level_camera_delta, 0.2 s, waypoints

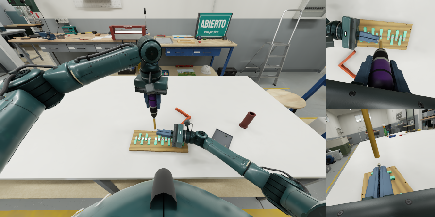R -21 481 349, -99 0 17, 17 0 99, 2. L -40 297 351, 0 100 2, -98 0 18, 32. Base. Head 0 42. Camera 563, 0 67 74, 100 0 0

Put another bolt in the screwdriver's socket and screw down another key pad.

R499500500500500500498 L500499500500500500468 B500500500
